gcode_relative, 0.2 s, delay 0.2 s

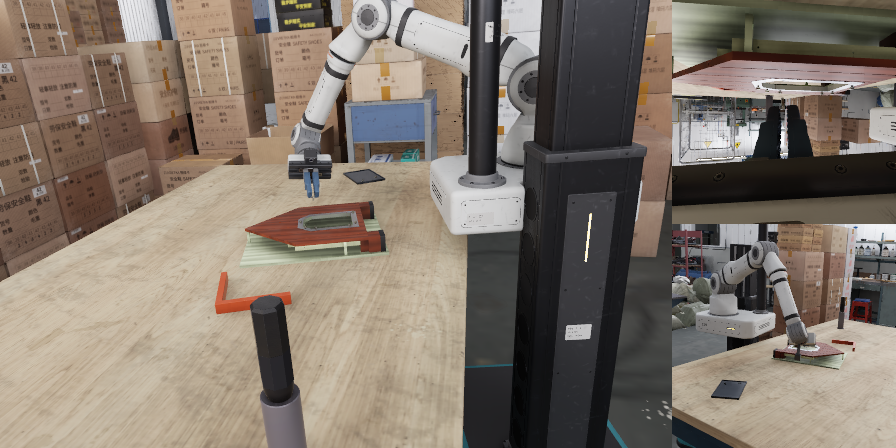R 159 502 88, -89 -11 -45, 17 -98 -11, 6. Base. Camera -1004 390 427, 94 5 -34, 2 -100 -8

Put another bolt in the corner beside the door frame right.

G91 G1 X-2.9 Y-0.4 Z-2.8 A-0.8 B0.5 C-0.3 S3.8
